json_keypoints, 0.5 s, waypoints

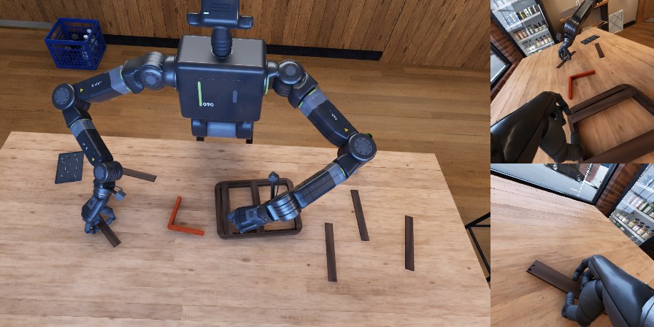R 399 -396 757, 14 14 -98, 71 -71 0, 13, tips 17 27 106, 18 66 108, 6 45 63, -10 43 56, -22 42 51. L 393 99 856, -27 -4 -96, -16 99 0, 21, tips 17 -22 106, 17 -72 108, 6 -44 74, -9 -41 66, -21 -39 59. Base. Camera 940 60 1881, -61 3 -79, -2 100 6
{"right": {"points": [381.8, -413.2, 874.0, 387.2, -384.0, 756.5, 410.9, -407.6, 756.5], "thumb": [17.2, 26.9, 106.4], "index": [17.5, 65.9, 108.0], "middle": [6.2, 44.7, 62.8], "ring": [-10.5, 42.7, 55.9], "little": [-21.6, 41.5, 50.9]}, "left": {"points": [424.7, 104.2, 972.0, 389.5, 119.7, 856.5, 395.9, 79.1, 856.5], "thumb": [16.8, -21.8, 106.3], "index": [16.7, -72.2, 107.7], "middle": [6.4, -43.5, 74.0], "ring": [-9.5, -40.6, 65.8], "little": [-21.3, -39.2, 59.4]}, "base": [0.0, 0.0, 0.000]}

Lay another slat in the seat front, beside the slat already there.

{"right": {"points": [400.2, -407.8, 973.8, 408.7, -359.0, 864.0, 422.5, -373.0, 860.6], "thumb": [17.2, 32.2, 104.5], "index": [18.6, 59.2, 105.3], "middle": [6.2, 44.7, 62.7], "ring": [-10.7, 42.9, 55.5], "little": [-21.0, 41.0, 51.5]}, "left": {"points": [481.7, 110.3, 1030.7, 420.6, 95.9, 926.0, 448.1, 60.3, 924.5], "thumb": [16.8, -18.8, 106.3], "index": [16.7, -74.2, 107.7], "middle": [6.4, -43.6, 73.5], "ring": [-9.5, -40.3, 65.3], "little": [-21.4, -39.3, 59.0]}, "base": [-0.2, 0.1, 0.000]}
